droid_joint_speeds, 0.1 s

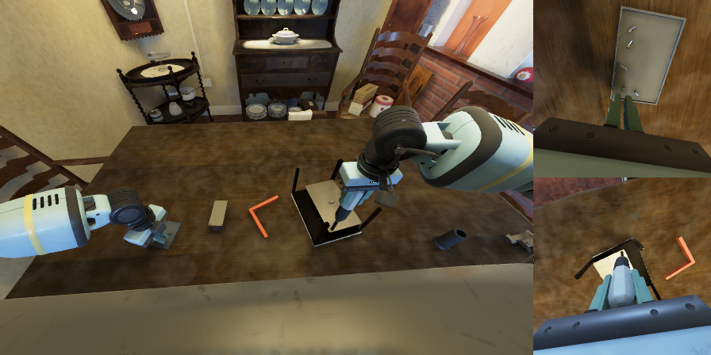R joints 94 57 -77 127 -94 96 -111, 379 -239 242, 1 0 -100, 0 100 0, 33. L joints 90 62 -106 109 70 -64 -55, 394 331 42, 0 0 -100, 95 -32 0, 7. Torso joints 476. Base. Camera 142 -5 632, 64 -4 -77, -6 -100 0

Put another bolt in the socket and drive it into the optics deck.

[-0.02, -0.01, -0.01, 0.01, -0.02, -0.01, 0.01, 0.80, 0.00, 0.00, 0.00, 0.00, 0.00, 0.00, 0.00, 0.92, 0.000, 0.000, 0.000, 0.00]
